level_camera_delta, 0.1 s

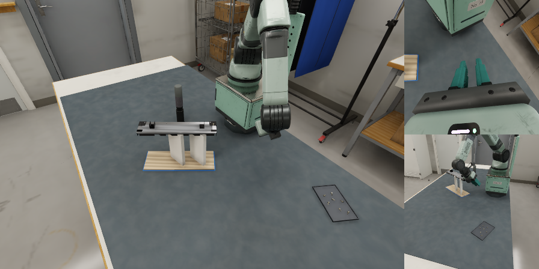R 250 513 634, 22 73 64, 93 -35 7, 22. Camera 1482, 0 65 76, 100 0 0

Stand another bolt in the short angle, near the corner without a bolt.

R518513483491471501500
